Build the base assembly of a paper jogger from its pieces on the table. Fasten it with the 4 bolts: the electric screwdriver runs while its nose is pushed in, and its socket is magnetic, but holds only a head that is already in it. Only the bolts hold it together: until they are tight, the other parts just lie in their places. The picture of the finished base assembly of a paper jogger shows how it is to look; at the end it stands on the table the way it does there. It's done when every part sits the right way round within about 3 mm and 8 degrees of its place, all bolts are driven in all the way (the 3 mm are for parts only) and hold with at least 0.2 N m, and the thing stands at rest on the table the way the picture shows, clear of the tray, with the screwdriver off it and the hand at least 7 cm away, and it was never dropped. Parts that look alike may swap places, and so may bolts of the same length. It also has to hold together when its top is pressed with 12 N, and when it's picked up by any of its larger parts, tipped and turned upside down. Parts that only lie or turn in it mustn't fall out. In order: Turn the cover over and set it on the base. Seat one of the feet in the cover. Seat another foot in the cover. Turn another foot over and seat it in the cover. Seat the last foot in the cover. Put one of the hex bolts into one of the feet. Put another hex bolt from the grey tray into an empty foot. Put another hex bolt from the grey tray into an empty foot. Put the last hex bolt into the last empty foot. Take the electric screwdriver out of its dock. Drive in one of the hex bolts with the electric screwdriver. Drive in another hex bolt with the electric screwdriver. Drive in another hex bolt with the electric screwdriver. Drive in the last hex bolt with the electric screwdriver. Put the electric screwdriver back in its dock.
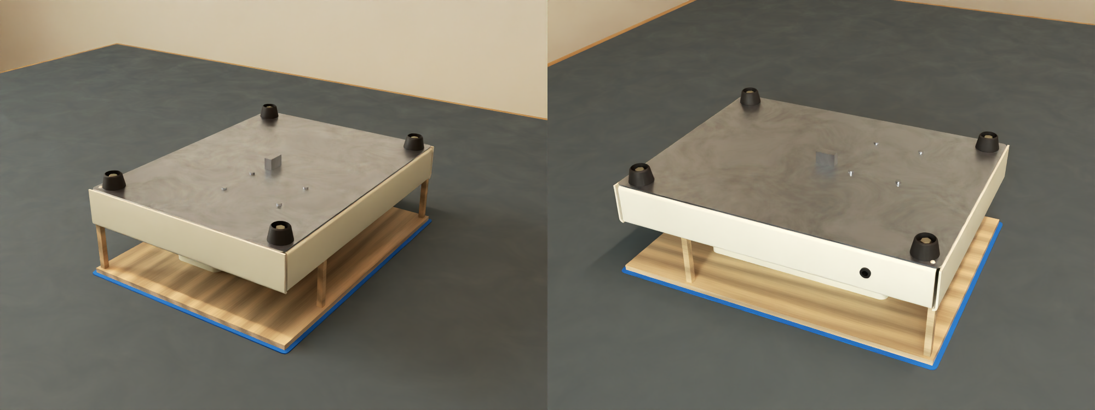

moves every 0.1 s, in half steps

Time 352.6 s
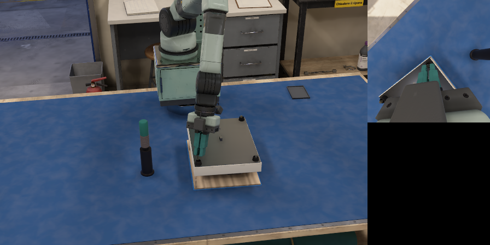C532 R504729568486593466408501539008e518610638

R500504500499500493500
R500506500498500489500
R500506500497500487500
R500506500498500491500
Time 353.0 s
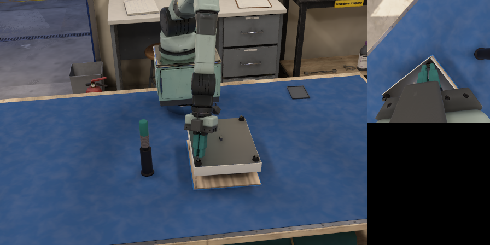C532 R503730568493593464409509539008e511609636

hold
R500504500
R499504498
R500504500
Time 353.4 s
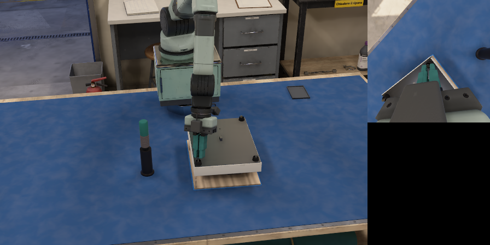C532 R504731567494593464409509539008e510609635

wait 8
R500502500
R500504500
R500506500
R500508500
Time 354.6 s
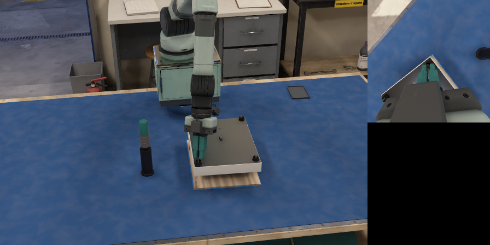C532 R504731568494593464409509539008e510609635

R500500500
hold
hold
hold
hold
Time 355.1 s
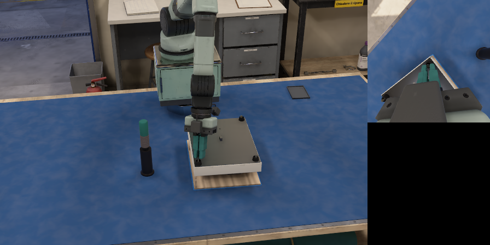C532 R504731568494593464409509539008e510609635

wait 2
R500502500
R500504500
R500504500
R500504500
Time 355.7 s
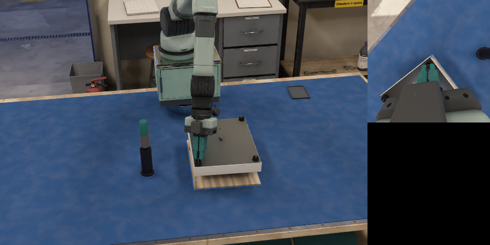C532 R504732568494593464409509539008e510610635

R500504500
R500504500
R500504500
R500502500500500500509
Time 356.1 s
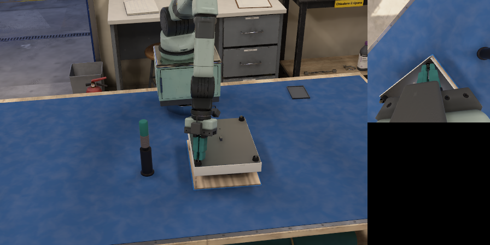C532 R504733568494593464409509539008e510611634

hold
hold
hold
hold
